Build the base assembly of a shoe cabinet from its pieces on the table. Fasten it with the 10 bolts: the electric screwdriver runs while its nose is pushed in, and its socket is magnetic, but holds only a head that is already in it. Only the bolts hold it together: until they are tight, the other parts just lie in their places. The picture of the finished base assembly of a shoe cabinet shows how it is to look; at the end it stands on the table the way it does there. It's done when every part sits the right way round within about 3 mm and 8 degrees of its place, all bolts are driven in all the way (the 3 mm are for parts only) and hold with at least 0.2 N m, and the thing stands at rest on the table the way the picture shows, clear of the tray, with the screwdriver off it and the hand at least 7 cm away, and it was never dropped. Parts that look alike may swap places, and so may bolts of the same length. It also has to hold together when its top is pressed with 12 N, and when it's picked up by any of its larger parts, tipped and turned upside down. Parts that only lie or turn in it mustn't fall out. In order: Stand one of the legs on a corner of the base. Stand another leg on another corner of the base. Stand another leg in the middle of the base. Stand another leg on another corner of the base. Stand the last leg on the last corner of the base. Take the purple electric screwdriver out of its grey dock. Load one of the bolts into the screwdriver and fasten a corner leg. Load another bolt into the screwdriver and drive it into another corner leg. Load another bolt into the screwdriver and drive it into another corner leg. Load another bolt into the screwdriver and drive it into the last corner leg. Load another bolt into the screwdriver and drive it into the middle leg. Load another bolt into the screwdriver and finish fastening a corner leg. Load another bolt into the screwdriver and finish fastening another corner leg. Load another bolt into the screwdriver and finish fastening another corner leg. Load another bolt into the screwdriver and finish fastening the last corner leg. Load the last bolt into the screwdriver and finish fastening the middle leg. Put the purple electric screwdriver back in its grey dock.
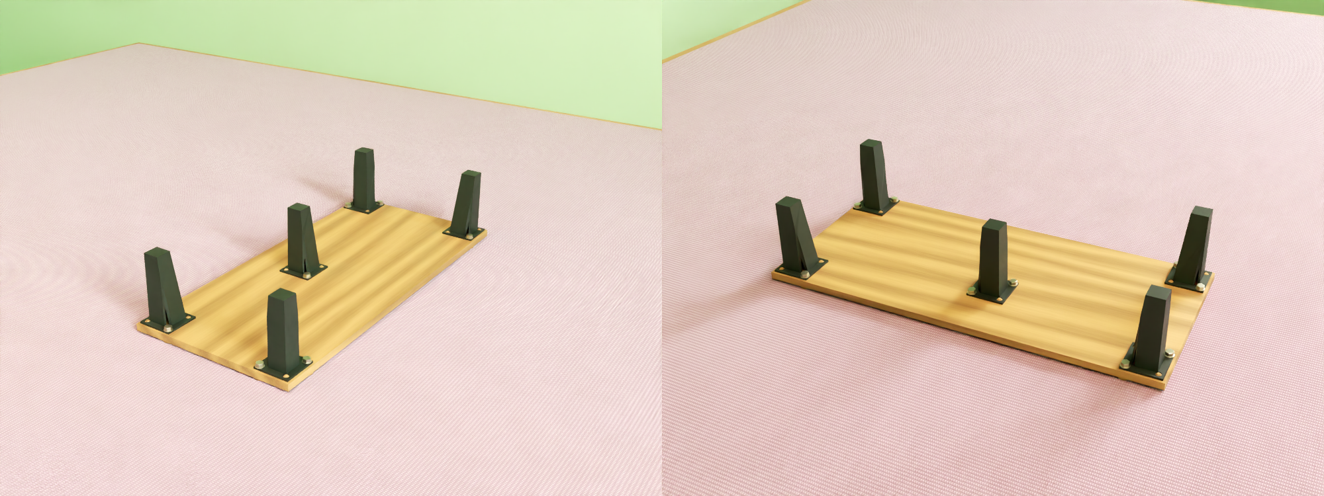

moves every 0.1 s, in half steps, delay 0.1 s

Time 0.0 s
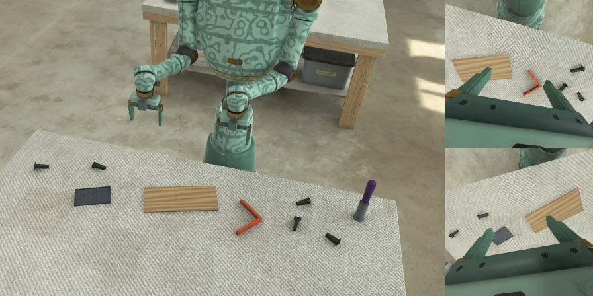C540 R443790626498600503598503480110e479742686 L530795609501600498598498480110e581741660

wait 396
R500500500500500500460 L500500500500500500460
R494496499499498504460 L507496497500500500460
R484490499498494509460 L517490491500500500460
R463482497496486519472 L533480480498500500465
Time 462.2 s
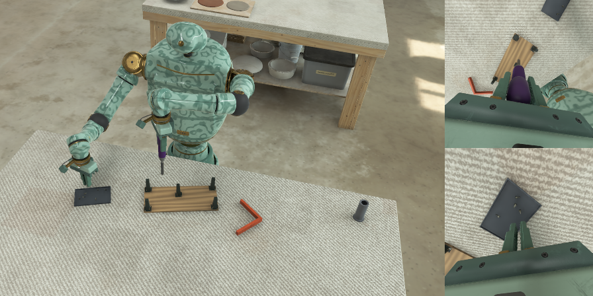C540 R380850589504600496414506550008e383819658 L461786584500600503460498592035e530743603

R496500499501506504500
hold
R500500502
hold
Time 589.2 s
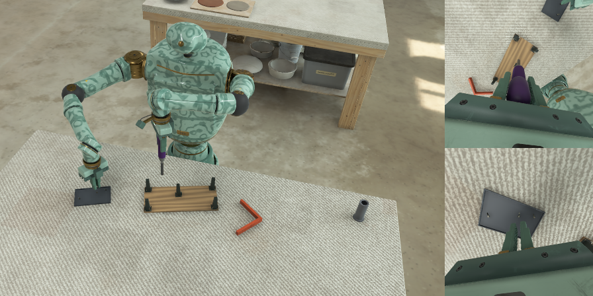C540 R392850589497600500564502577008e362778652 L461786583500600502460498592035e530744603

R499498506500416498500
R497498507498418498500
R497498507498416498500
R499498506498416500500
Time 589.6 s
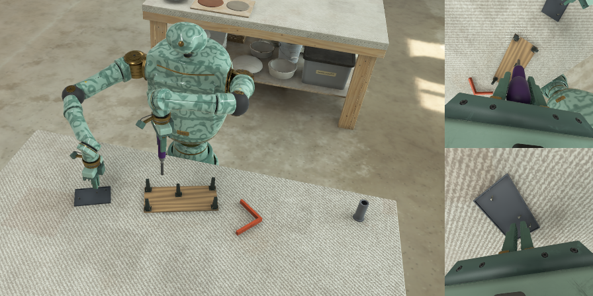C540 R390850590500600498499502600008e361782654 L461786583500600502460498592035e530744603

R499498504498416500500
R499498504498416498500
R499500504498416498500e497504505
R499500504498416500500
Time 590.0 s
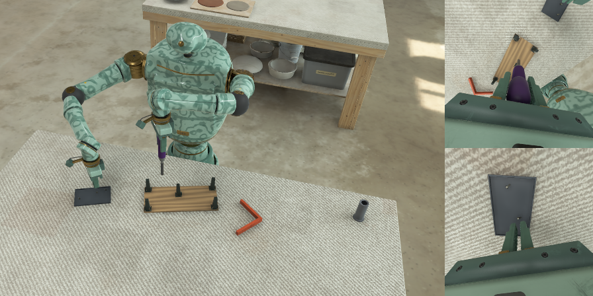C540 R390850590501600497447503585008e361784655 L461786583500600502460498592035e530744603

R499500506498416500500
R499498506498414500500
R497500507498414500500
R499500506498416500500
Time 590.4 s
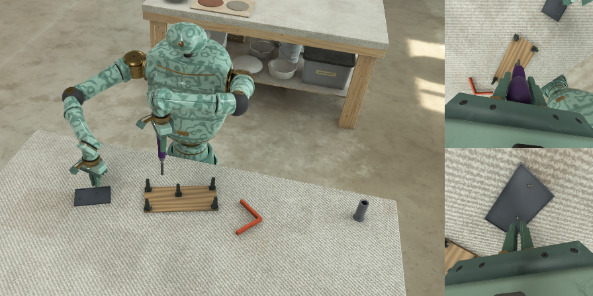C540 R389850590503600497404504529008e360786656 L461786583500600502460498592035e530744603

R499500506498422500500
R499498506498430502500
R499498504498446502500
R498498502500466500500
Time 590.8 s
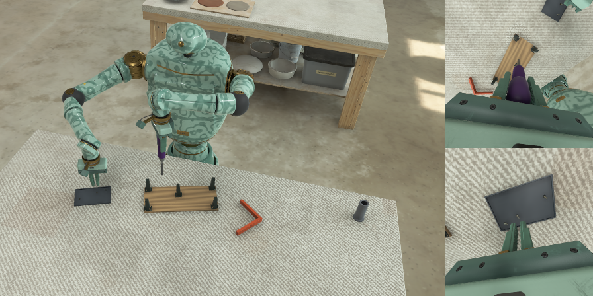C540 R390851591504600498403503475008e360788658 L461786583500600502460498592035e530744603

R498498502500482500500
R500498502
hold
hold
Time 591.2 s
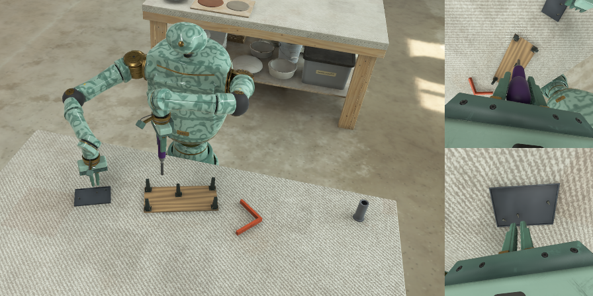C540 R389850591504600499407503463008e360788658 L461786583500600502460498592035e530744603

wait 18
R500500502
R500506502500498500500
R500514502500496500500
R500524502500494500500
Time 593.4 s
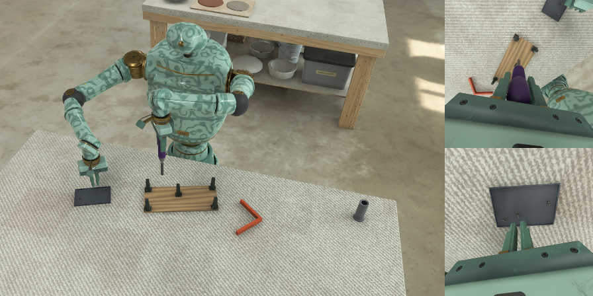C540 R389852591504600499407503462008e360789658 L461786583500600502460498592035e530744603

R500532502500494500500
R498532502500494500500
R498530502
R500520502
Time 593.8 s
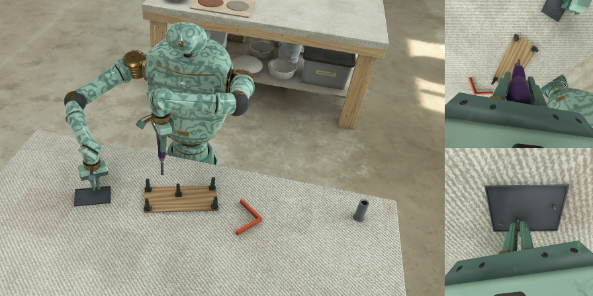C540 R389858591504600499409503459008e361791658 L461786583500600502460498592035e530744603

R500512502
R500506502
R500502500
hold
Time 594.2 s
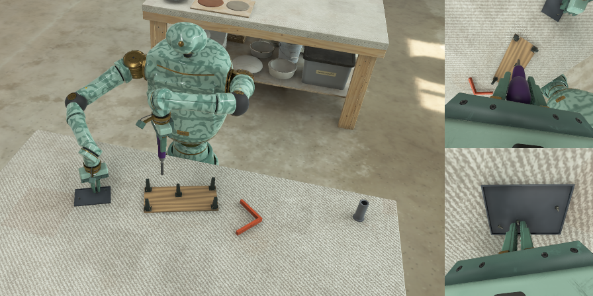C540 R389861591504600499409503459008e362793658 L461786583500600502460498592035e530744603

hold
R500500500500498500500
hold
hold
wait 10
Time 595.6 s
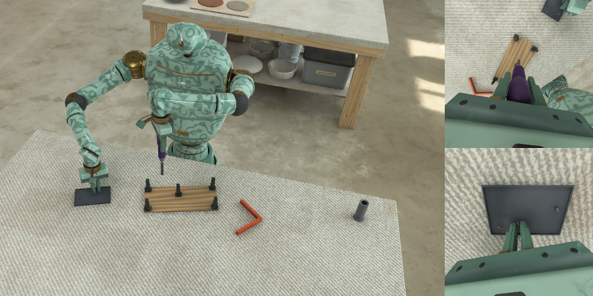C540 R389861591504600499409503458008e362793658 L461786583500600502460498592035e530744603

hold
hold
R500500502500500500492
hold
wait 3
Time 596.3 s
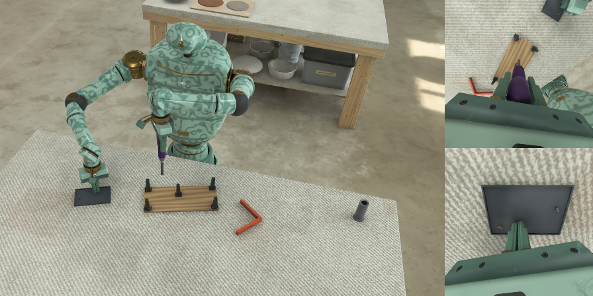C540 R389861591504600499409503458002e362793658 L461786583500600502460498592035e530744603

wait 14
R500496500
R500490500
R502478502496500499500
R509468502494500499500
R519464503485500497500
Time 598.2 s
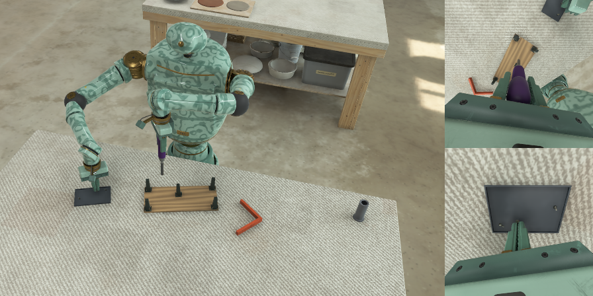C540 R390857591504600497409502458002e360792659 L461786583500600502460498592035e530744603

R535464500472500493500e476488533
R551470501457500490500
R567476502446500486500
R578480502442502482500
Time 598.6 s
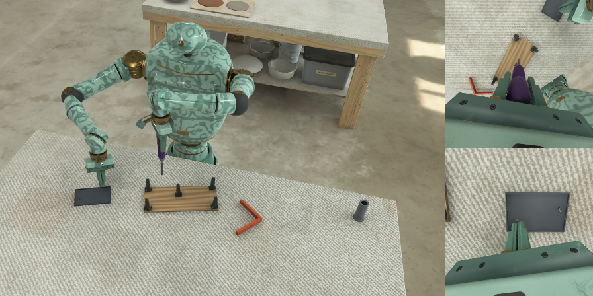C540 R398851591509596474409497458002e356790665 L461786583500600502460498592035e530743603

R586476500439502481500
R587472500439500479500
R590468502441500477500
R591466505445500476500
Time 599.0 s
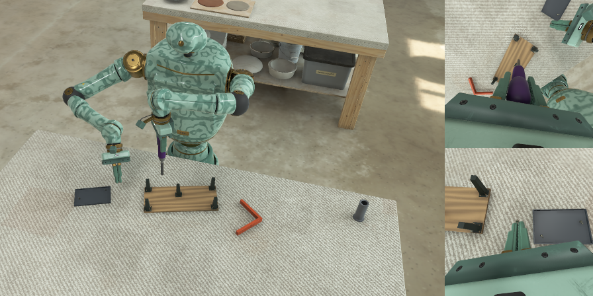C540 R416845591521574436408493461002e354798676 L461786583500600502460498592035e530744603

R595466507447500475500
R595464507447498475500
R598462510448496473500
R596462511452494472500
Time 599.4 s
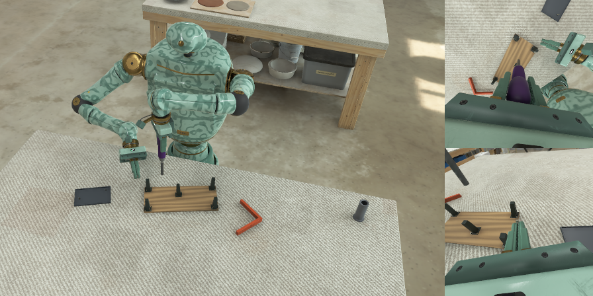C540 R439836593534535413407496462002e363817684 L461786583500600502460498592035e530744603

R591464507455494476500
R579470499462494481500
R563474486473496487500
R544482473484496493500
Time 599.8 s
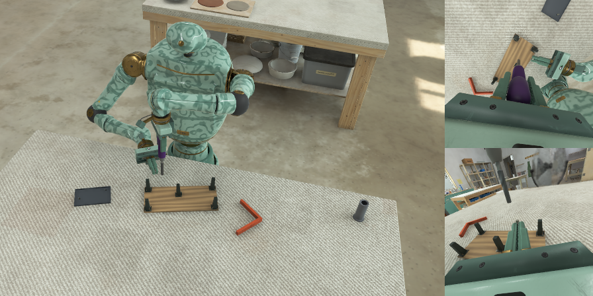C540 R455829592540505409409498459002e377830687 L461786583500600502460498592035e530743603

R528488466
R517492470500500498500
R508494480
R504498489500500500500
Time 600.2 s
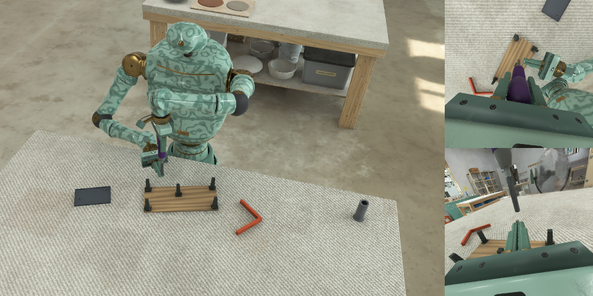C540 R460827586541502409409499459002e381831682 L461786583500600502460498592035e530743603

hold
hold
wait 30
L499498506
L498500513
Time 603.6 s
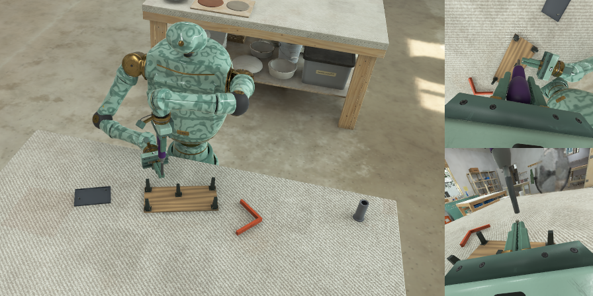C540 R460827585541502409409499459002e382831681 L461786583500600502460498592035e530744603

L499502514
L499502514
L498502513
L500504508
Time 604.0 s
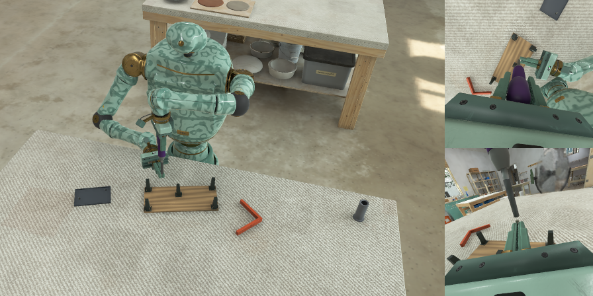C540 R460827585541502409409499459002e382831681 L460787586500600502460498592035e531744602

L501504504
L500504500
hold
L499500504
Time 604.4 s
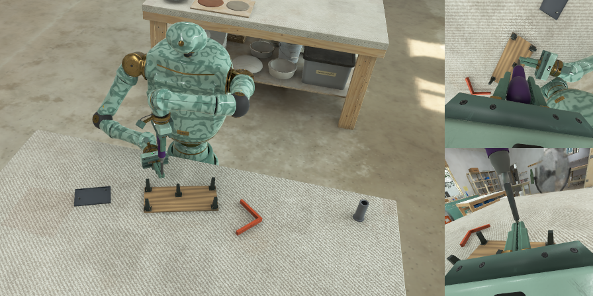C540 R460827585541502409409499459002e382831681 L460788586500600503460498592035e531745602

L499500506
R500496502 L499500506
hold
R500496500 L501498506
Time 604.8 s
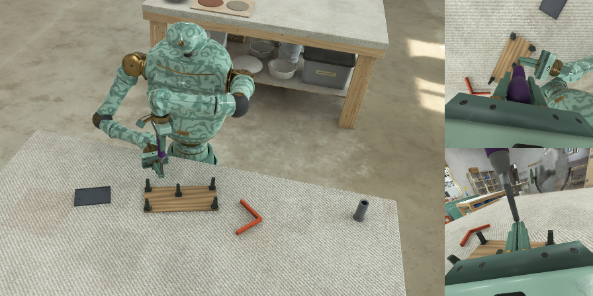C540 R460827585541502409409499459002e382831681 L460788587500600503460498592035e531745602

L501498504
L496500503
R500496500502500502500 L496500501
R500496502507500503500 L500500500
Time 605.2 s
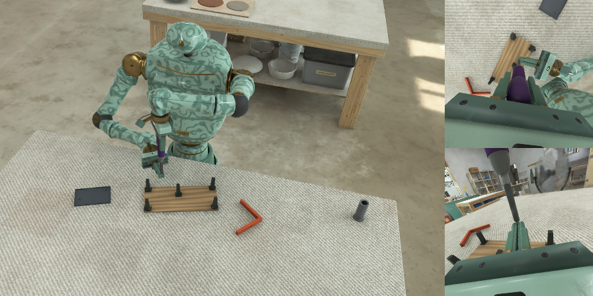C540 R460827585541503409409499459002e381831680 L460788587501600502460499592035e530745602

R500496502511500504500 L504500501502476502500
R500498502515500505500 L504500499500440502500e501520494
R498498502516500507500 L500500500500412500500
R499498504516500507500 L498502502500400500500
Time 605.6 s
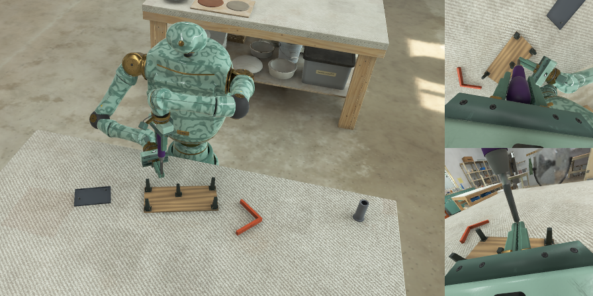C540 R460827585541515410409499459002e379828676 L460788587499600502428498570035e530748602

R499498504511500506500 L500500502500398500500
L500498502500398500500
L500500502500398500500
L500498502500398500500
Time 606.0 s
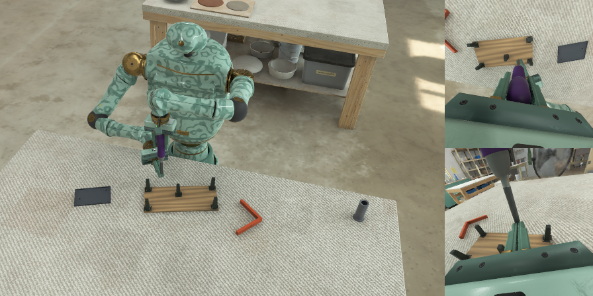C540 R460827586540521411409499458001e378826673 L460789587498600501400498501035e529751601

L500498500500422500500
L500498500500464500500
hold
hold
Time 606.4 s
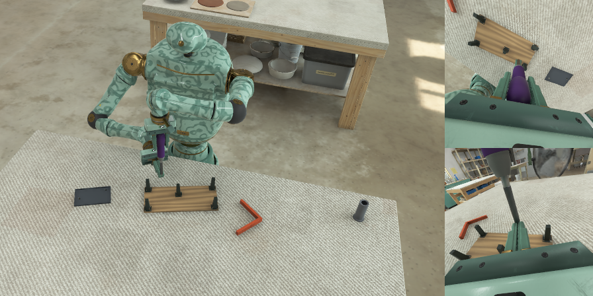C540 R460827586540521411409499458001e378826674 L460789587498600501406498467035e529752601

hold
hold
hold
hold
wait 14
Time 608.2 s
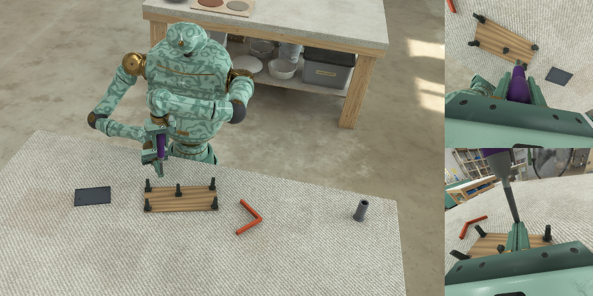C540 R460827586540521411409499459001e378826674 L460789587498600501406499467035e528752601

hold
hold
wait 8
L500496502500500502500
hold
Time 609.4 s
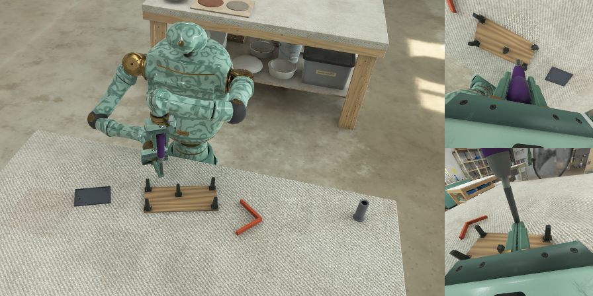C540 R460827586540521411409499459001e378826674 L460789587498600501406498467035e529752601

hold
hold
hold
hold
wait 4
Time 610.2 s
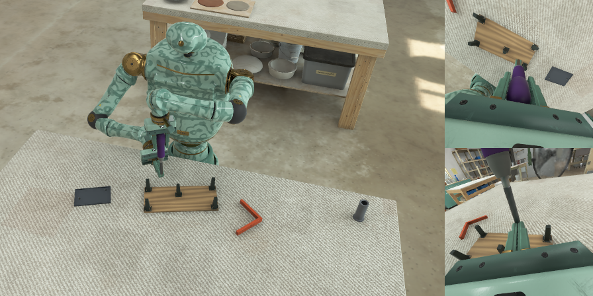C540 R460827586540520411409499459001e378826674 L460789587498600501406498467035e529752601

hold
R502500500502500500514
R502500500502500500508
hold
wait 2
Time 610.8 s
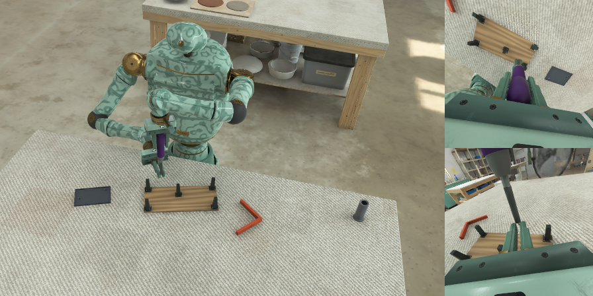C540 R460827586540521411409500459007e378826673 L460789587497600501406498467035e529752601

hold
R500498502
R499498506
R496498511
R495502519 L500494502
R497506527500500502500 L502490502
R508518531507500503500 L509488506500502500500
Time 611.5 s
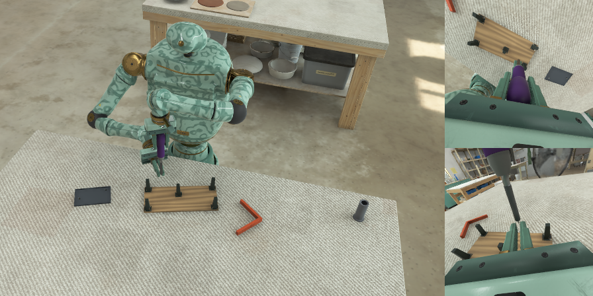C540 R459828588540521411409500459007e377826675 L460788587497600501406498467035e529752601

R524534532513500506493 L516490511500506500500
R550550527520500508500 L532496516500514500500
R569562522524500510500 L549504521500522500500e548514493
R581564521524500510500 L566516526500530500500
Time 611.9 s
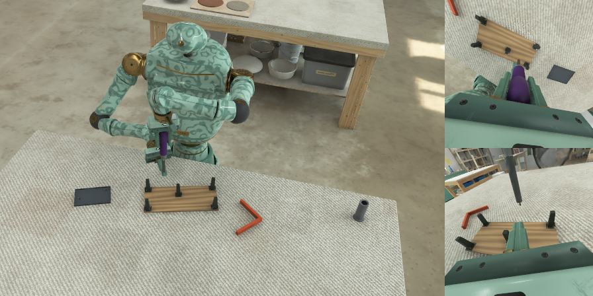C540 R466836594539533414409500458000e385831675 L465787589497600501403498474035e536753600

R585564521524500510500 L579526532502536500500
R572556515520500508500 L585528539502538498500
R554550508514500508500 L585528543500538498500
R531542502 L583528541500538500500
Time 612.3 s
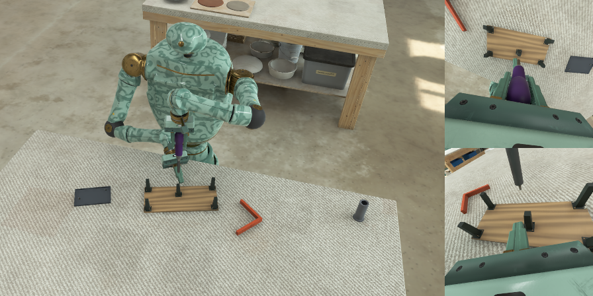C540 R482850597536549420409500459000e401837672 L481793596498600501400498500035e554757600

R514534497504500501500 L584530537502538500500
R504522497 L582530534502536498500
R500514498 L576532535502534498500
R500508498 L562534529502528500500
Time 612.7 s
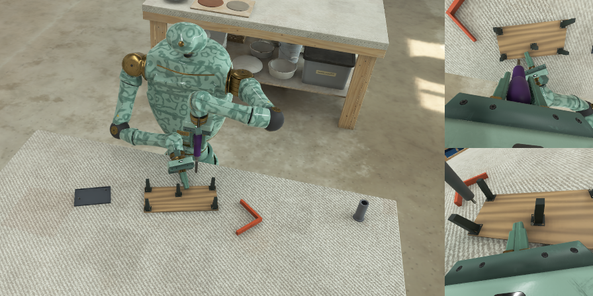C540 R486856597536551422409500459000e403837672 L497799603498600501403498524035e568761604

L546538520502520500500
R498508500 L528546509500512500500
L515550503500506500500
L508548499
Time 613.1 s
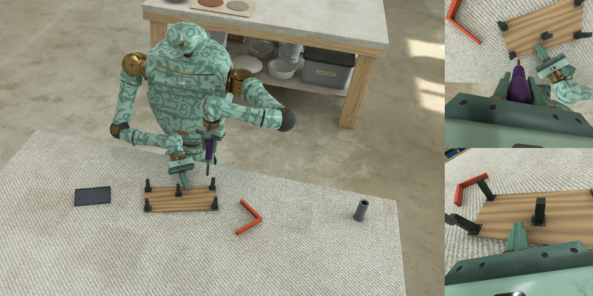C540 R486856597536550421409501459000e403837671 L508810608498600502408498540035e580767610

R498508500 L507540497
L506528497
L502516500
L500506498
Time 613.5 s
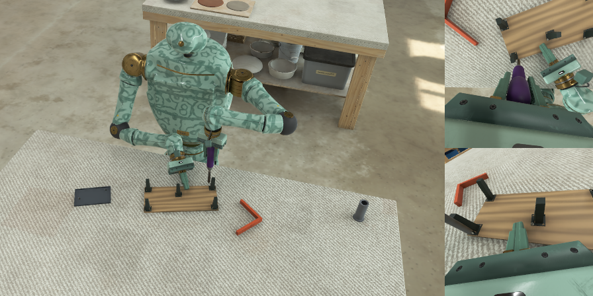C540 R486856597536550421409500459000e403837671 L509818607498600502408498540035e582771611

hold
hold
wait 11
L502500500
L504502499
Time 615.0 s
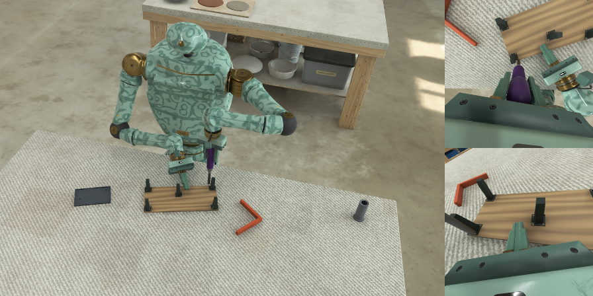C540 R486856597536550421409501459000e403837671 L509819607498600502408498540035e582771611

L504502497
L503502495
hold
L502500500
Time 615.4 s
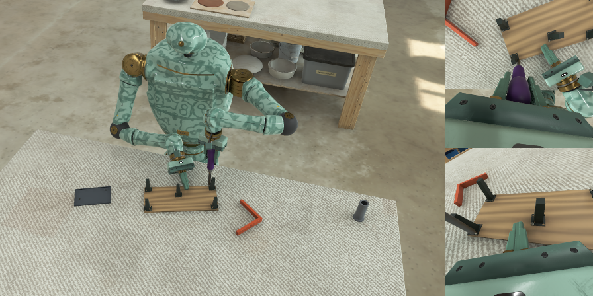C540 R486856597536550421409501459000e403837671 L510820606498600502408498540035e582772611

L500502500
L500502500
L500502500
L500502502
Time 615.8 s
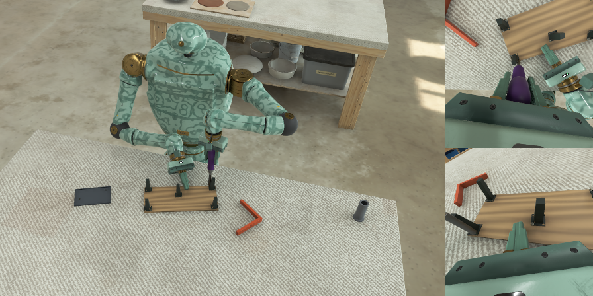C540 R486856597536550421409501459000e403837671 L510820606498600502408498540035e582772612

hold
L500498500
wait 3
L500500500
L500502500
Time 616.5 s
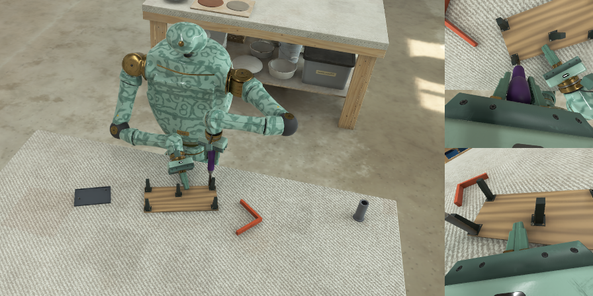C540 R486856597536550421409500459000e403837671 L510821606498600502408498540035e583772612

L500504500
L500504500
L500506500
L500508500
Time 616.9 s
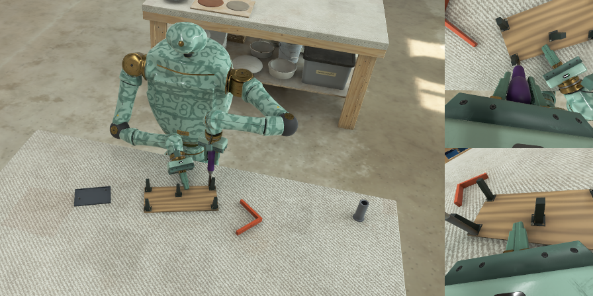C540 R486856597536550421409500459000e403837671 L510822606498600502408498540035e582773612

hold
L500508500
hold
L500508500
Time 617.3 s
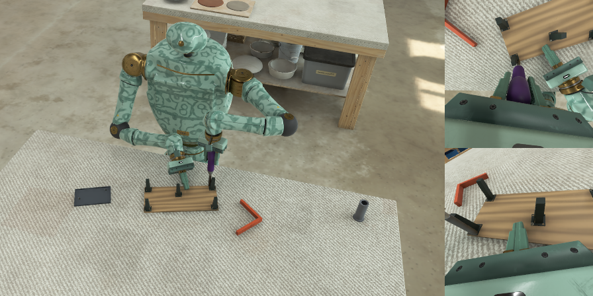C540 R486856597536550421409500459000e403837671 L510822606498600502408498540035e582773612

hold
L500508500
hold
hold
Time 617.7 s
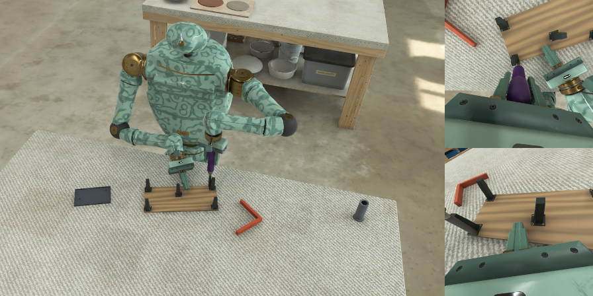C540 R486856597536550421409500459000e403837671 L510822606499600502408498540035e582773612

hold
hold
L500508500
hold
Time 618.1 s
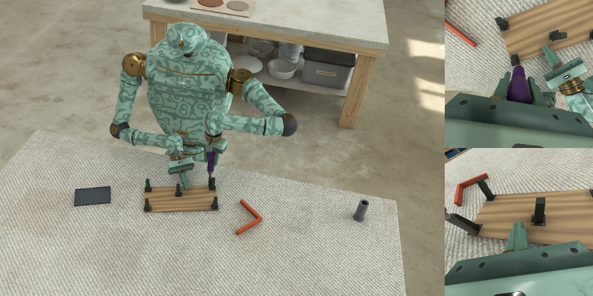C540 R486856597536550421409500459000e403837671 L510823606499600502408498540035e582773612

hold
hold
hold
L500508500
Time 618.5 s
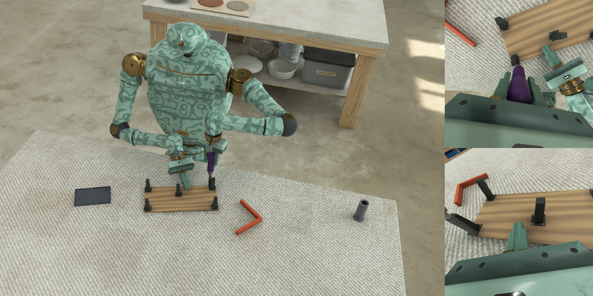C540 R486856597536550421409500459000e403837671 L510823606499600502408498540035e582773612

hold
L500508500
hold
hold
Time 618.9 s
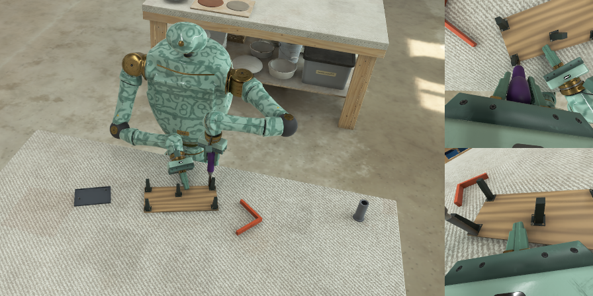C540 R486856597536550421409500459000e403837671 L510823606499600502408498540035e582773612

L500508500
hold
hold
hold
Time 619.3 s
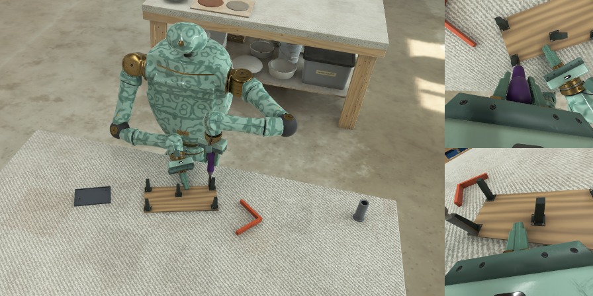C540 R486856597536550421409500459000e403837671 L510823606499600502408498540035e582773612

hold
hold
hold
L500508500
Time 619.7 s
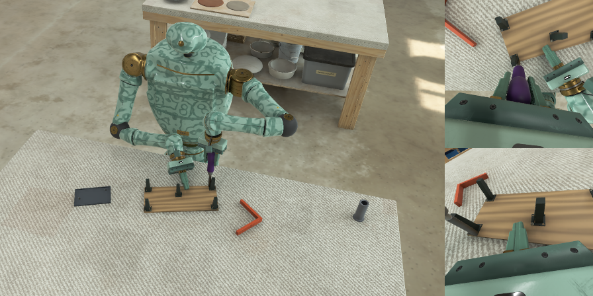C540 R486856597536550421409500459000e403837671 L510823606499600502408498539035e582773612

hold
hold
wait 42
L500504500
L500502500
